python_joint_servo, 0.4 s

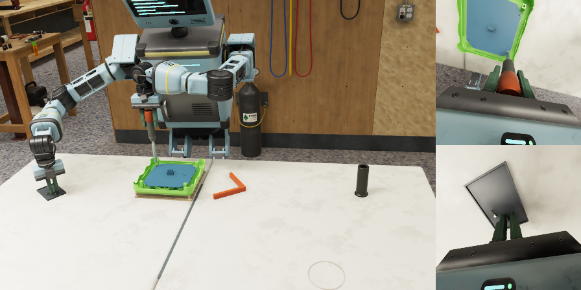R joints 64 60 -55 80 -110 78 156, 485 -478 16, 0 1 -100, -63 78 0, 8. L joints 109 -4 -84 104 89 -97 108, 318 -100 236, 1 0 -100, 0 -100 0, 35. Torso joints 446. Base. Camera 1838 442 868, -89 -16 -42, -15 99 -7
right.servo_j([1.126, 1.055, -0.968, 1.401, -1.914, 1.367, 2.719])
right.gripper.move(0.008)
left.servo_j([1.909, -0.069, -1.468, 1.814, 1.547, -1.690, 1.881])
left.gripper.move(0.035)
torso.move(0.446)
base.move(0.000, 0.000, 0.000)

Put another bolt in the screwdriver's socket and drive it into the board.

right.servo_j([1.133, 1.042, -0.970, 1.394, -1.920, 1.373, 2.724])
right.gripper.move(0.023)
left.servo_j([1.911, -0.069, -1.466, 1.814, 1.549, -1.692, 1.882])
left.gripper.move(0.000)
